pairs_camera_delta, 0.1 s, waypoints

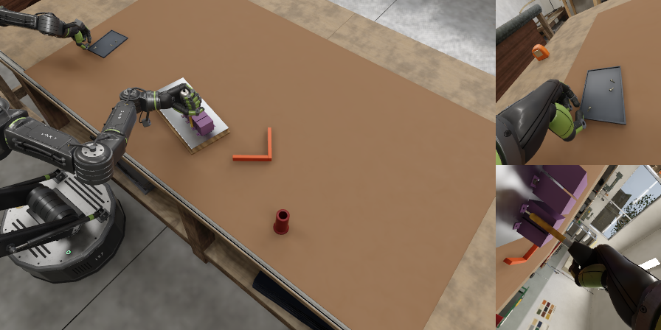R -142 -174 1228, 87 45 -22, 49 -69 53, 0, tips 36 65 102, 20 36 70, 6 35 70, -9 31 66, -22 30 62. L -663 -501 1620, 22 50 84, -3 86 -51, 1, tips 18 -35 107, 18 -58 108, 6 -43 74, -10 -41 66, -22 -39 59. Base. Camera 1863, 0 -54 -84

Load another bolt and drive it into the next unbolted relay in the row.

R: position x=+1 y=+0 z=+3 rotation rx=-0.1 ry=-0.5 rz=+0.2 thumb thumb_x=-2 thumb_y=+5 thumb_z=-3 index index_x=+2 index_y=+7 index_z=-15 middle middle_x=+0 middle_y=+9 middle_z=-12 ring ring_x=-1 ring_y=+10 ring_z=-13 little little_x=+1 little_y=+10 little_z=-12 | L: position x=+0 y=+0 z=+0 grip=+1 thumb thumb_x=+0 thumb_y=+0 thumb_z=+0 index index_x=+0 index_y=+1 index_z=+0 middle middle_x=+0 middle_y=+0 middle_z=+0 ring ring_x=+0 ring_y=+0 ring_z=-1 little little_x=+0 little_y=-1 little_z=-1 | base forward=+0 left=+1 turn_left=+0.0
